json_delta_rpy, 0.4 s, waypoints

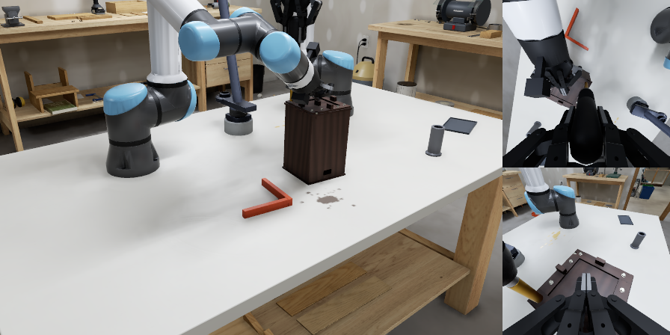R 407 -42 229, -35 78 -53, 91 41 0, 0. L 346 -71 381, 0 0 -100, -94 -34 0, 33. Camera 1212 -871 544, -72 55 -42, 61 79 0

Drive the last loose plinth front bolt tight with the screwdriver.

{"right": {"position": {"x": -0.8, "y": 0.3, "z": -3.0}, "rotation": {"roll": -0.3, "pitch": 0.1, "yaw": 0.1}}, "left": {"position": {"x": 0.3, "y": -0.2, "z": -3.1}, "rotation": {"roll": -0.1, "pitch": -0.1, "yaw": 0.0}, "grip": 0.27}}
